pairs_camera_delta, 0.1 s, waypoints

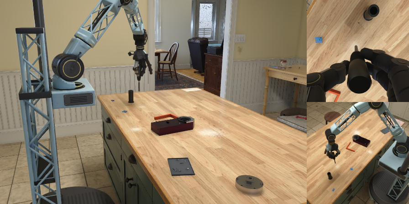R -95 -207 2083, 0 95 32, 56 -26 79, 18, tips 0 -23 176, 30 13 178, 0 18 178, -30 95 176. Camera 1362, 0 -96 -26

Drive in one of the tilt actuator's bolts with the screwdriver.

position x=+63 y=+38 z=-92 rotation rx=+0.0 ry=+8.4 rz=+2.6 grip=-14 thumb thumb_x=+0 thumb_y=+19 thumb_z=-7 index index_x=+0 index_y=-15 index_z=-7 middle middle_x=+0 middle_y=-18 middle_z=-8 ring ring_x=+0 ring_y=+0 ring_z=+0
